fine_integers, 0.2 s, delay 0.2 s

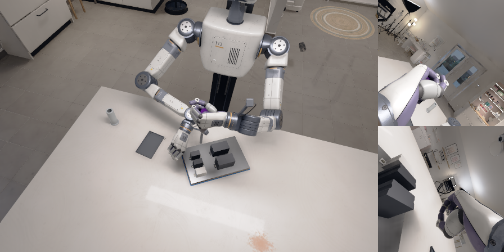R 632 -117 843, 51 -41 -75, 86 28 43, 0, tips 18 41 105, 19 54 107, 7 44 67, -10 42 59, -22 41 54. L 560 -55 1196, -49 -87 1, -86 48 -15, 0, tips 36 -66 101, 20 -36 70, 5 -35 70, -9 -29 68, -21 -28 67. Base. Camera 1045 80 1784, -54 -16 -83, -30 95 2
63163,-11653,84342,15485,18625,138,0,1789,4083,10536,1892,5397,10709,670,4426,6701,-972,4218,5930,-2183,4091,5400,56008,-5453,119554,7232,-14752,9438,0,3584,-6553,10139,1973,-3649,6990,514,-3460,7015,-879,-2933,6778,-2105,-2789,6708,0,0,0

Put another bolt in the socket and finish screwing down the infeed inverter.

61681,-11208,85798,12118,19052,536,0,1796,4229,10496,1899,5187,10580,668,4433,6722,-974,4216,5927,-2162,4092,5414,57813,-8193,119579,7294,-14809,9429,0,3394,-6855,10033,2099,-4345,5684,514,-4260,5715,-1051,-4198,4946,-2277,-4059,4695,1,-22,0
